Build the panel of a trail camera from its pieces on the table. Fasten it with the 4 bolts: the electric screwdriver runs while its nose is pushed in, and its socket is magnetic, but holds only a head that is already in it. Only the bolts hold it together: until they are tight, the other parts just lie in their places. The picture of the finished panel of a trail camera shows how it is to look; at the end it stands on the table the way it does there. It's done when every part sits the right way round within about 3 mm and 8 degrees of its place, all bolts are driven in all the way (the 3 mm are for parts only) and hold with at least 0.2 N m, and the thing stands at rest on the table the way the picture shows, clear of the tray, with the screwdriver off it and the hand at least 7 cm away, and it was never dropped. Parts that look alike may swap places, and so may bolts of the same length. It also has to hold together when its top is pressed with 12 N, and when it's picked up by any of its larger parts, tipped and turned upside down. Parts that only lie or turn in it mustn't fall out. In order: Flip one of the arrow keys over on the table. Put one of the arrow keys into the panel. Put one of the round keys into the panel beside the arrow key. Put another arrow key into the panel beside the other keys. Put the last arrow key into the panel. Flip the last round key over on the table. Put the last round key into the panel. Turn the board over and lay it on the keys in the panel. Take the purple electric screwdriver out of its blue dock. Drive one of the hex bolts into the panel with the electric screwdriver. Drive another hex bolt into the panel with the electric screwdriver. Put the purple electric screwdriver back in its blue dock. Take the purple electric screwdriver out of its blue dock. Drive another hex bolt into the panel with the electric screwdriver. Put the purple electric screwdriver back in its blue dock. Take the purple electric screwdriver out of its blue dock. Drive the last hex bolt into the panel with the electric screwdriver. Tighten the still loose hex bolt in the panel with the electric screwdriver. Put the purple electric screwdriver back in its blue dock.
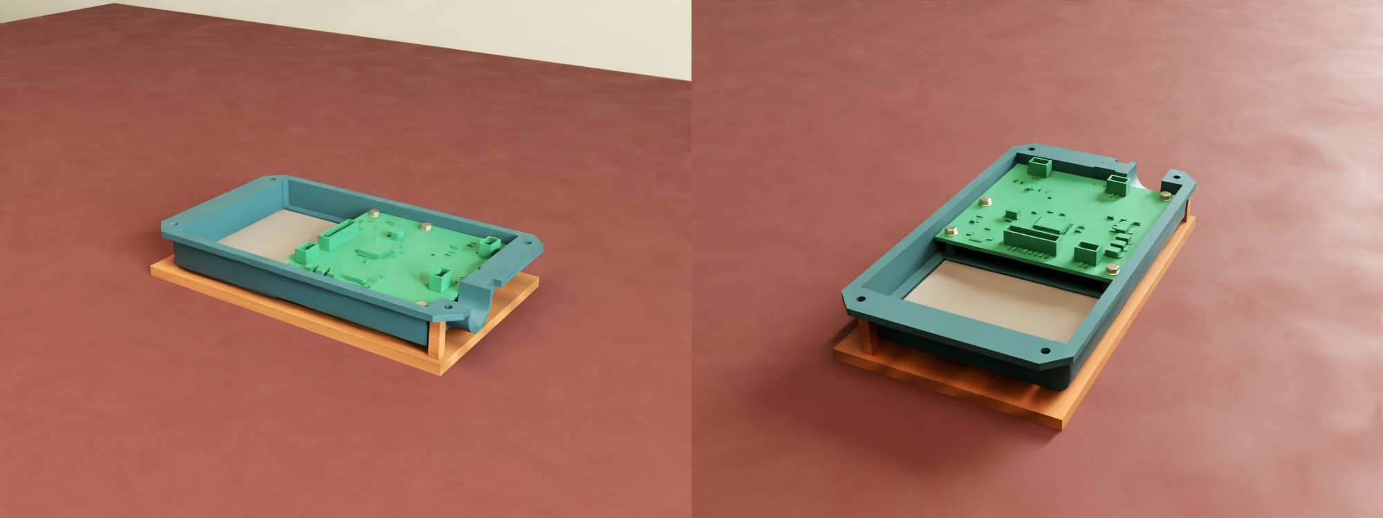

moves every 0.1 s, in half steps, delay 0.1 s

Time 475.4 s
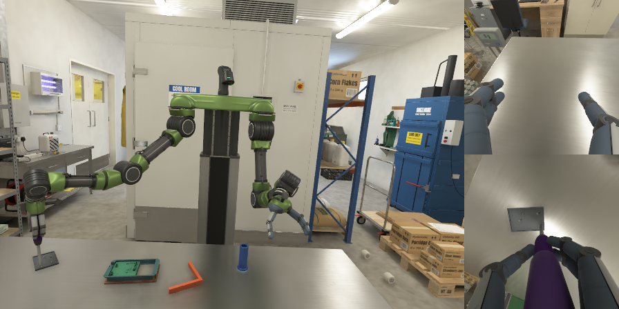C510 R313627478500600500571500430018t500483644i512517646m488519646e381576533 L556604460519560422402514487118t500568645i512433646m488433647e545614577

R497480498
R498486499
hold
hold
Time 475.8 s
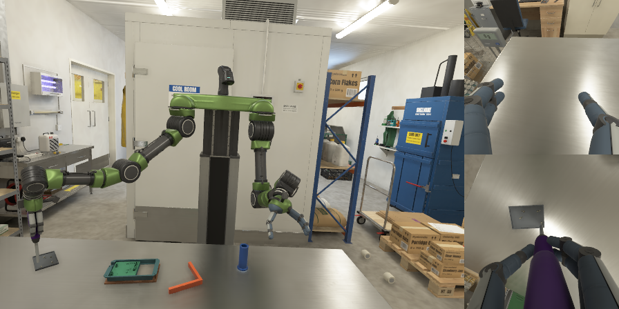C510 R312625477500600500571500430018t500483644i512517646m488519646e380573532 L556604460519560422402514487118t500568645i512433646m488433647e545614577

hold
hold
hold
hold
hold
hold
hold
hold
hold
hold
hold
hold
hold
Rm500475488
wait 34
Ri500477489
hold
hold
hold
hold
hold
hold
hold
Rm500474488
hold
hold
hold
hold
hold
hold
hold
hold
hold
Rt500526488
hold
hold
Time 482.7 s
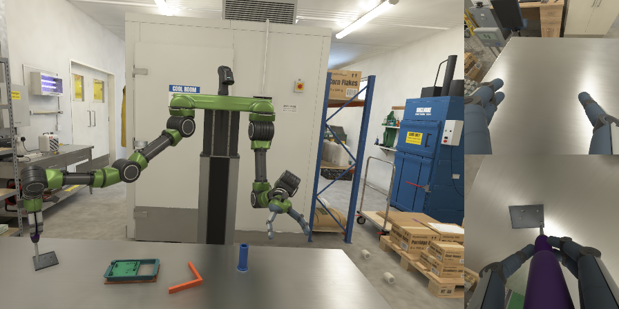C510 R312625477500600500571500430018t500483644i512517646m488519646e379573532 L556604460519560422402514487118t500568645i512433646m488433647e545614577

hold
Rt500526487
hold
hold
hold
hold
Ri500477490
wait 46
Rm500474487
hold
hold
hold
hold
hold
hold
hold
hold
hold
hold
hold
hold
hold
hold
hold
hold
hold
hold
R503496502499500502500
R504500501494502501500
R506506495487506500500
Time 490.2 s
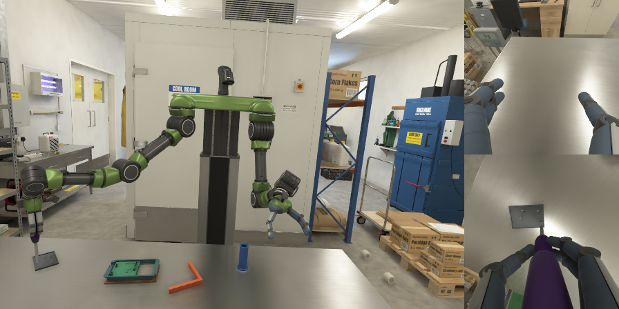C510 R312625477500600500571500430018t500482644i512517646m488519646e380573532 L556604460519560422402514487118t500568645i512433646m488433647e545614577

R508514489477512500500
R512520481466520499500
R517528478454526498500
R520530473445532496500
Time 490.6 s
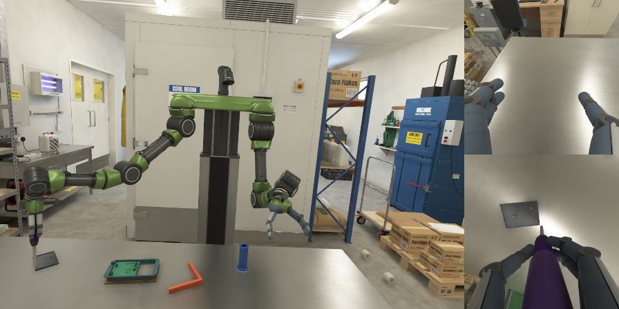C510 R313627475500599489567492426018t500482644i512516646m488519646e381577535 L556604460519560422402514487118t500568645i512433646m488433647e545614577

R525532474440538493500i500478490
R525528476437542491500
R527522480438544486500
R528516486439546482500
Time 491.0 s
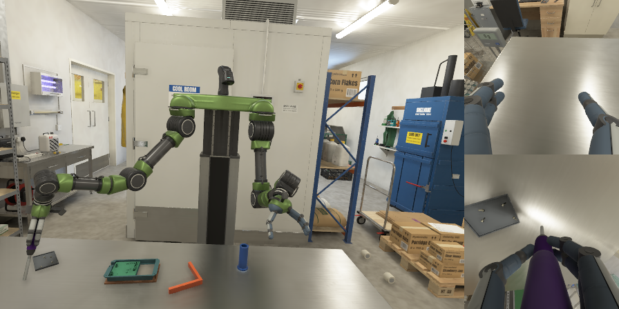C510 R317633469498591459551466421018t500482644i512516646m488519646e384587543 L556604460519560422402514487118t500568645i512433646m488433647e545614577

R526510492442548477500m500475488
R526506499445548474500
R524502505447548470500
R523500510450548467500
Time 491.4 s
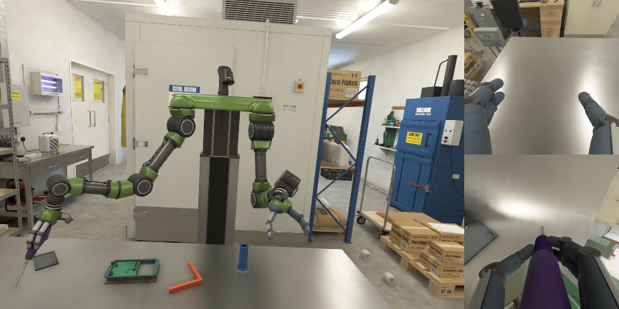C510 R321635466492574433524436427018t500482644i512516646m488519646e389596552 L556604460519560422402514487118t500568645i512433646m488433647e545614577

R521500516452550464500
R519500522456550462500
R517500528458550459500
R516498532460550457500
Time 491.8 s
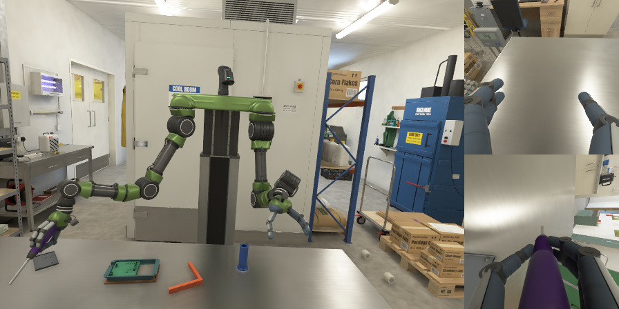C510 R324636468484555418492417445018t500482644i512516646m488519646e394603561 L556604460519560422402514487118t500568645i512433646m488433647e545614577

R516498535462548454500
R514498538463548452500t500527487i500479491
R513500542466546449500
R511502546467546448500
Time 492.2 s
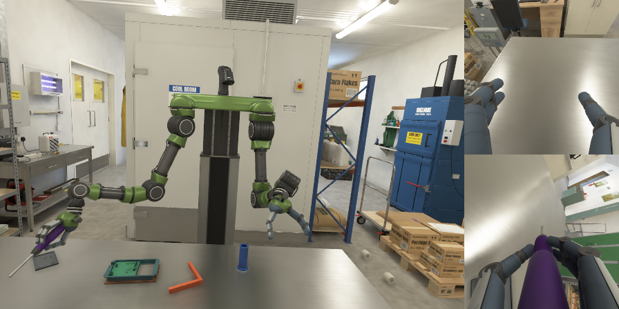C510 R325636473472543414458414471018t500482645i512516646m488518646e400608570 L556604460519560422402514487118t500568645i512433646m488433647e545614577

R511504548468546446500
R509506552471544446500
R510506553472544444500
R510508553473542442500
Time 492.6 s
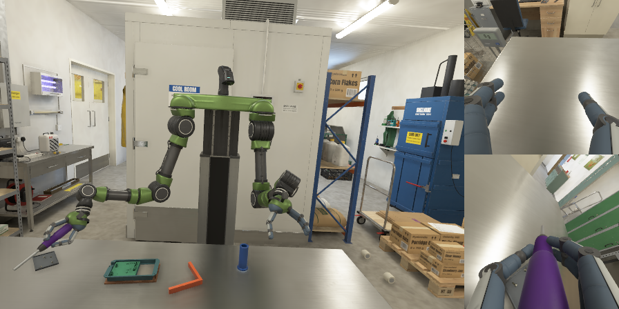C510 R327637481461538416427432504018t500482645i512516646m488518646e407612578 L556604460519560422402514487118t500568645i512433646m488433647e545614577

R509508552473540440500
R509510552474540438500
R509512554474538438500
R511512556474538438500
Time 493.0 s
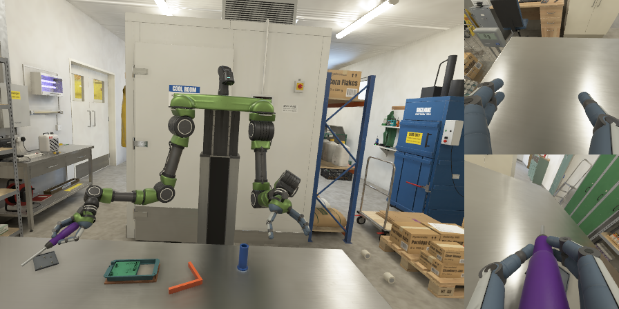C510 R328639489455541421412463531018t500482644i512516646m488519646e412614584 L556604460519560422402514487118t500568645i512433646m488433647e545614577

R510512557475536436500
R511510556475534436500
R508508556473534435500
R509508554472532437500
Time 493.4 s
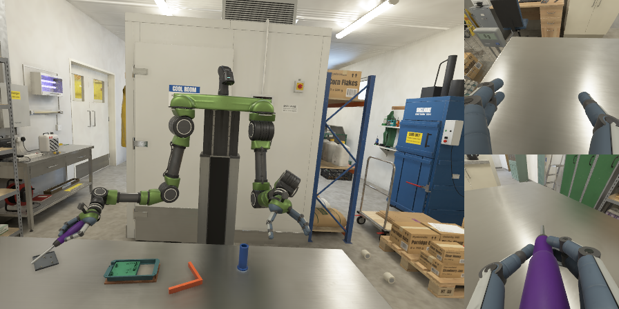C510 R329641497454546424413495549018t500482644i512516646m488519646e416615587 L556604460519560422402514487118t500568645i512433646m488433647e545614577

R507506550474530441500
R508508546476526445500
R508510539481520456500
R507510530485516466500
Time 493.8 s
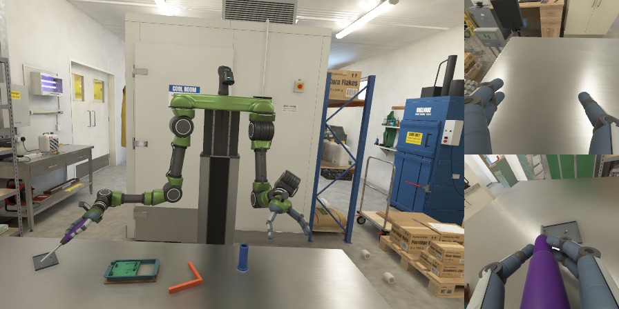C510 R330643505458551425428531561018t500482644i512516646m488519646e421616590 L556604460519560422402514487118t500568645i512433646m488433647e545614577

R504510521491510478500
R503508512494506488500
hold
hold
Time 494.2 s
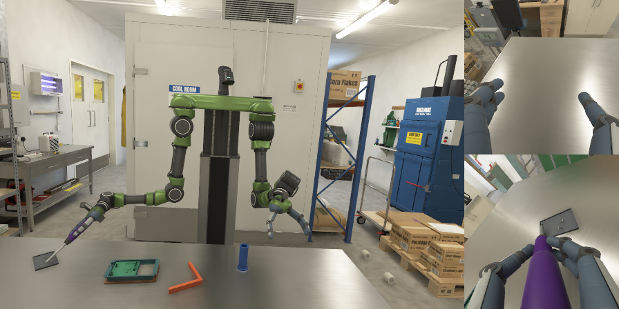C510 R331645509461552424438546563018t500482644i512516646m488519646e422616591 L556604460519560422402514487118t500568645i512433646m488433647e545614577

hold
R500496503
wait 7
Rm500475489
hold
hold
hold
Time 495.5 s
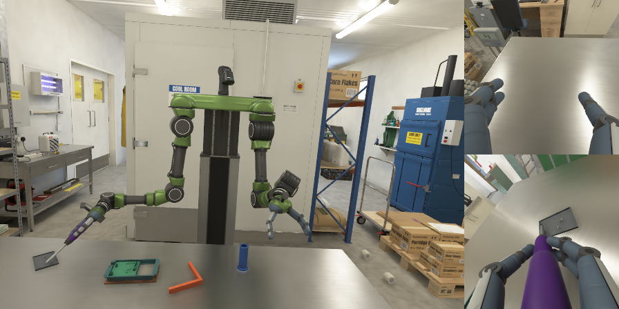C510 R330645509461552424439547563018t500482644i512516646m488519646e423616591 L556604460519560422402514487118t500568645i512433646m488433647e545614577

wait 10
Rt500527486
hold
hold
hold
hold
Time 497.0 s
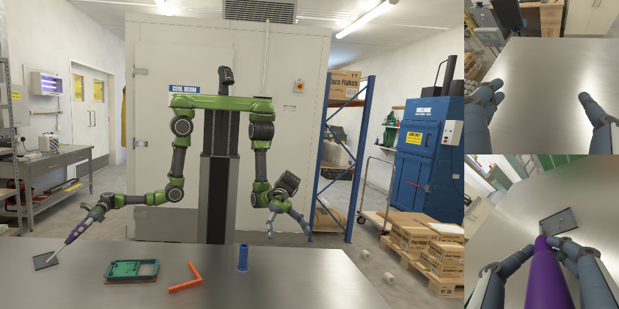C510 R330645509461552424439547563018t500483644i512516646m488519646e423616591 L556604460519560422402514487118t500568645i512433646m488433647e545614577

Rt500526487
hold
hold
hold
hold
hold
hold
hold
hold
hold
hold
hold
hold
hold
hold
hold
hold
hold
hold
hold
hold
Rm500474488
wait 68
Rt500526488
hold
hold
hold
hold
hold
hold
hold
hold
hold
hold
hold
hold
hold
hold
hold
hold
hold
hold
hold
hold
hold
hold
hold
hold
hold
hold
hold
hold
hold
hold
hold
hold
hold
hold
hold
hold
hold
hold
hold
hold
hold
hold
hold
R500498500
R495502496501498498500
R492506494
R489508492
R490510490
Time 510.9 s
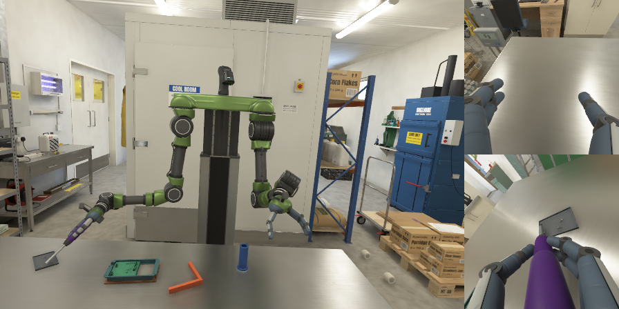C510 R330646509462552424439547563018t500482644i512516646m488519646e421616591 L556604460519560422402514487118t500568645i512433646m488433647e545614577

R490508490
R494506491
R496502492
R498500493i500478490
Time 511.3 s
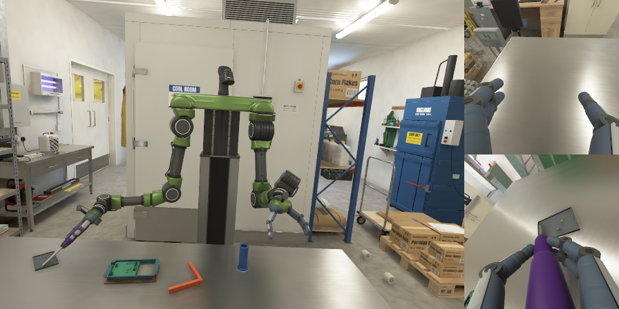C510 R328648506462552424438547563018t500482644i512516646m488519646e418616590 L556604460519560422402514487118t500568645i512433646m488433647e545614577

R499498492
R500496493
R500496493
R502496494
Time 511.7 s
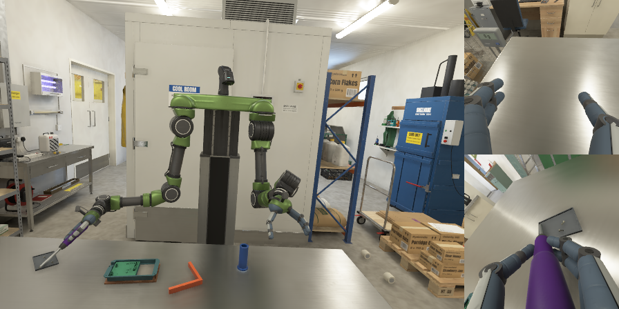C510 R328648505462552424439547563018t500482644i512516646m488519646e418615589 L556604460519560422402514487118t500568645i512433646m488433647e545614577

R502496494
R501496496
hold
hold
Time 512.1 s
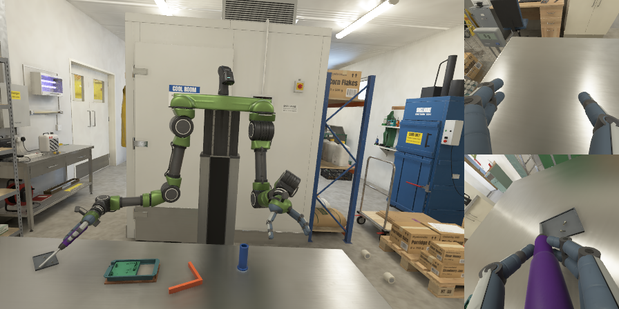C510 R328648504462553424439547563018t500482644i512516646m488519646e418615589 L556604460519560422402514487118t500568645i512433646m488433647e545614577

R501498498
hold
hold
R500498500
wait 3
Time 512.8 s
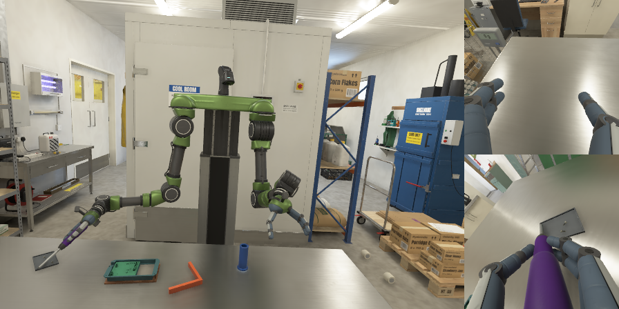C510 R328648504462553424439547563018t500482644i512516646m488519646e418615589 L556604460519560422402514487118t500568645i512433646m488433647e545614577

hold
R500498497500496503500
R501498498506488515500
R501498498512482527500
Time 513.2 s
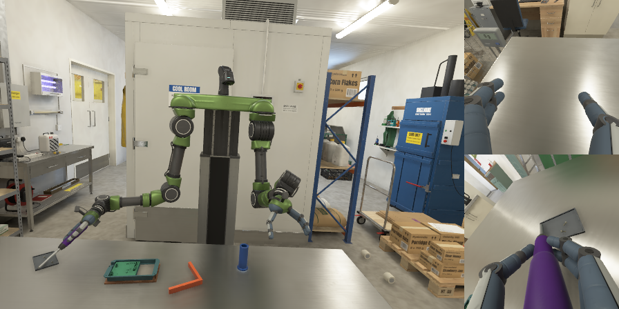C510 R328648504462552424438547563018t500482644i512516646m488519646e417615589 L556604460519560422402514487118t500568645i512433646m488433647e545614577

R501500498516478535500
R501498498516478535500
R501498498514480531500
R502498497510488520500
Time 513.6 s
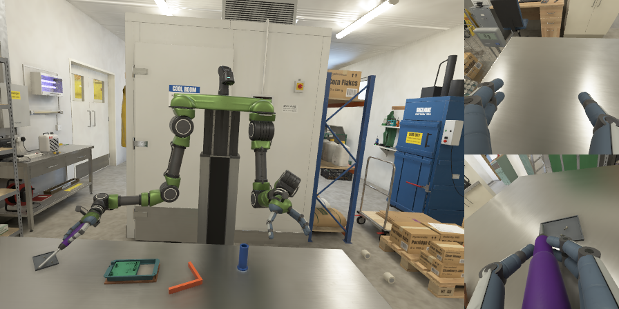C510 R328648504461552424424529558018t500482644i512516646m488519646e416615588 L556604460519560422402514487118t500568645i512433646m488433647e545614577

R504498498502500504500
R504498498496508492500
R504498498496510489500i500479491
R502498497500504497500
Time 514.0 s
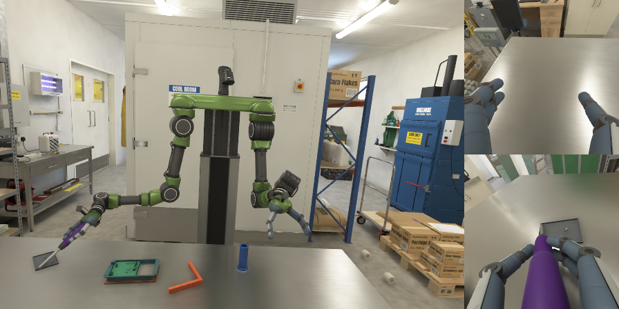C510 R328648503460552424423526558018t500482644i512516646m488519646e416615588 L556604460519560422402514487118t500568645i512433646m488433647e545614577

R502500497508494513500
R504500498512484527500
R504500498518480536500
R502500497520478537500
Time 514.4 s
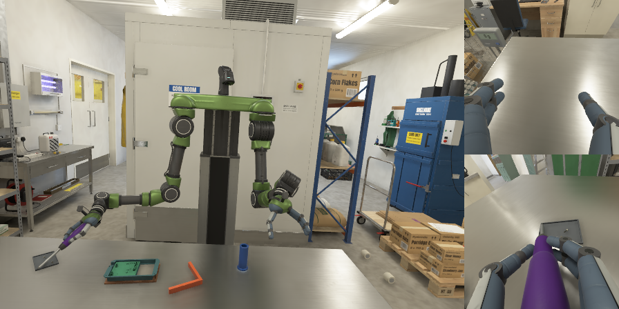C510 R329648503459552425420518557018t500482644i512516646m488519646e417615588 L556604460519560422402514487118t500568645i512433646m488433647e545614577

R501500498519480534500
R501498498514484525500
R500498497502494507500
R498498499496504492500t500527487
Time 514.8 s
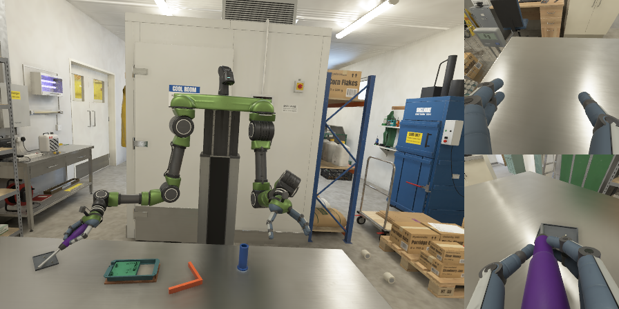C510 R329648503457551426413498549018t500482644i512516646m488519646e417615588 L556604460519560422402514487118t500568645i512433646m488433647e545614577

hold
R500498500500502497500
R502498501506492512500
R503498500514484525500
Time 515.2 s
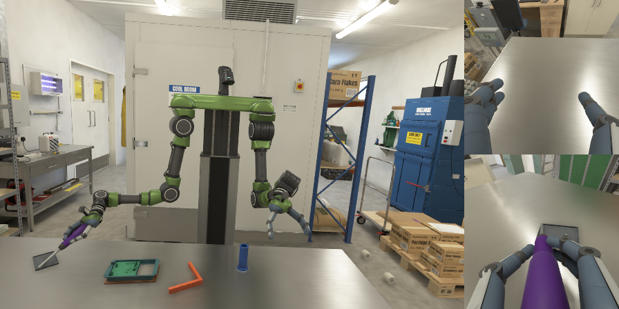C510 R329648503457551426414502551018t500482644i512516646m488519646e416615588 L556604460519560422402514487118t500568645i512433646m488433647e545614577

R503498500518478533500
R502498501518476536500
R502498501519476534500
R502498501514484525500
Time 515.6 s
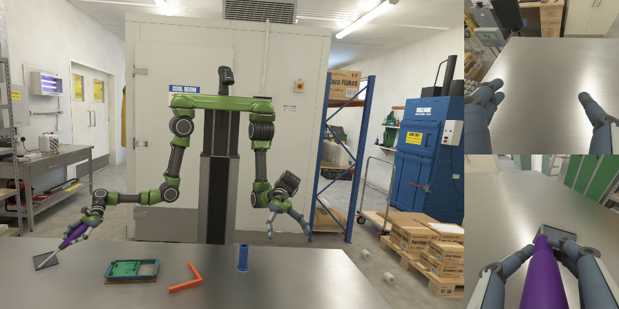C510 R329648503457550425410482540018t500482644i512516646m488519646e416615587 L556604460519560422402514487118t500568645i512433646m488433647e545614577

R500498500505496506500
R500498500496504492500
hold
R500498500498502496500
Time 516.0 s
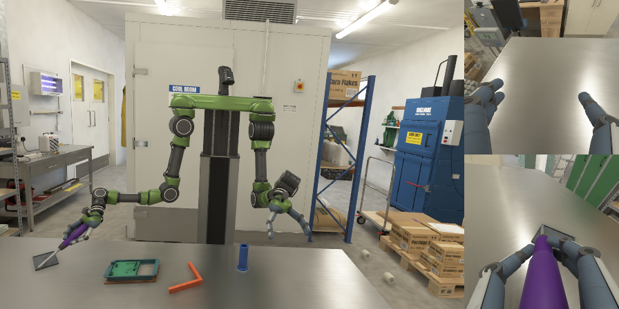C510 R329648503457551425410478537018t500482644i512516646m488519646e416615587 L556604460519560422402514487118t500568645i512433646m488433647e545614577

R500498500506492512500
R502500501514484525500
R502500501518478533500
R502500501518476536500
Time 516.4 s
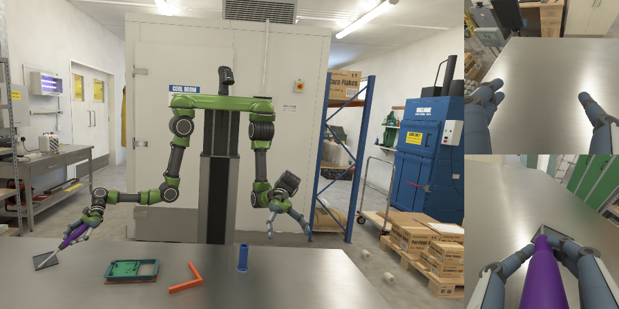C510 R329648503456550425410470532018t500482644i512516646m488519646e416615587 L556604460519560422402514487118t500568645i512433646m488433647e545614577

R500498500519478534500
R500498500514484525500
R500498500503498502500
R497498500490510483500
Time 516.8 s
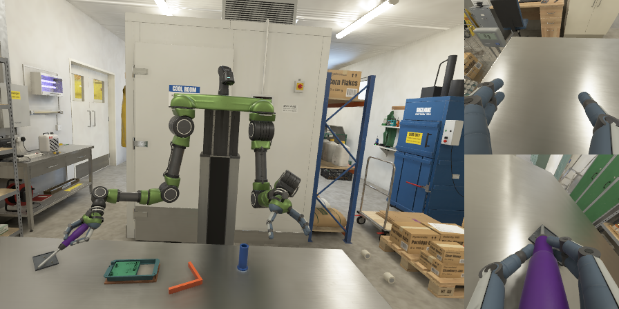C510 R329648503456549425414452519018t500482644i512516646m488519646e416615587 L556604460519560422402514487118t500568645i512433646m488433647e545614577

R497498500484520468500
R497498500481522466500
R500498500481522466500
R500498500484518471500
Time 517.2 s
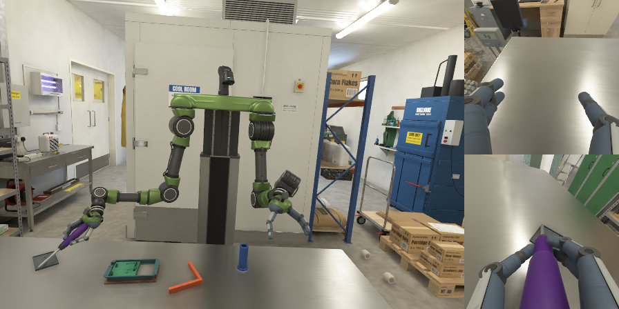C510 R329648503456550425410468531018t500482644i512516646m488519646e415615587 L556604460519560422402514487118t500568645i512433646m488433647e545614577

R500496500
R499496502494506491500
R499494504
R500494507
